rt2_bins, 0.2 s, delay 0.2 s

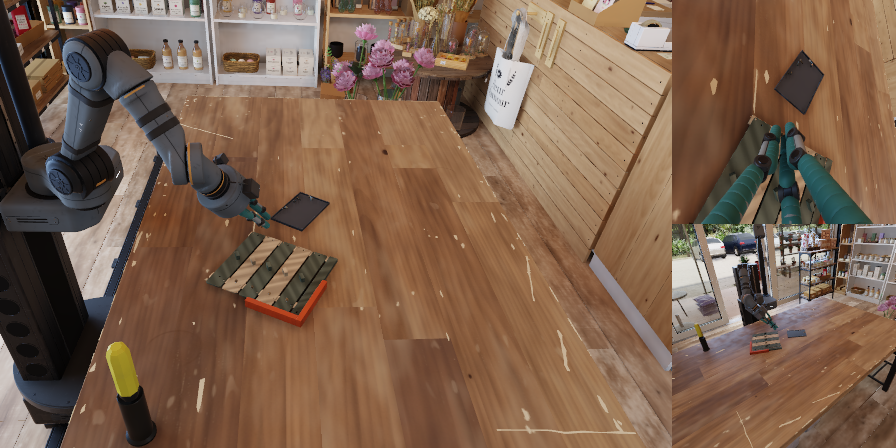R 554 -107 70, 43 46 -78, 49 61 63, 9. Base. Camera 624 -1090 802, 9 80 -60, 100 -6 6

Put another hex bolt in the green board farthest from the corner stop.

0 110 101 130 150 109 126 240 128 128 128
